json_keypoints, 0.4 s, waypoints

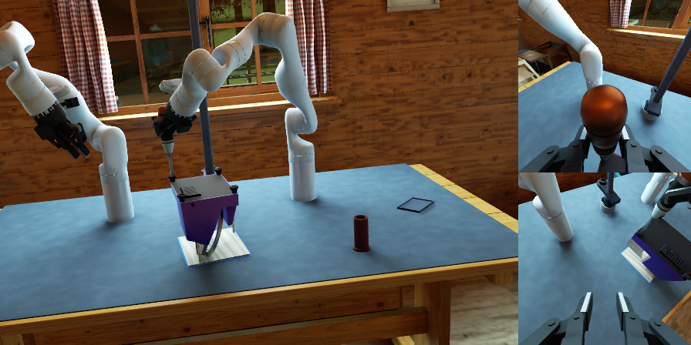R 420 -342 331, -34 35 -88, 54 84 12, 33. L 328 -106 347, -72 -41 -56, -50 87 -1, 35. Camera 1786 22 599, -96 8 -27, 11 99 -8
{"right": {"points": [460.6, -383.4, 436.3, 405.8, -364.0, 327.9, 434.4, -319.5, 334.5]}, "left": {"points": [413.9, -56.1, 413.7, 314.1, -82.2, 346.6, 341.2, -129.6, 347.0]}}

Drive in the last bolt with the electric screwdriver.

{"left": {"points": [407.6, -33.0, 436.3, 317.3, -76.7, 369.6, 328.6, -94.9, 369.6]}}
